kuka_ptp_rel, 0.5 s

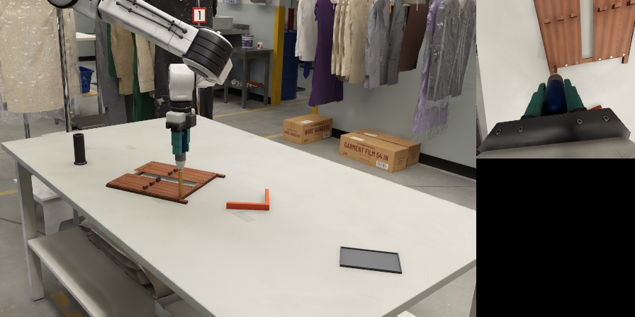R joints 60 69 -118 113 -121 75 -54, 645 12 169, -1 0 -100, 90 43 -1, 34. Torso joints 605. Base. Camera -189 -1248 644, 61 72 -32, 77 -64 3

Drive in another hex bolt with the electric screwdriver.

GRIP(0.2)
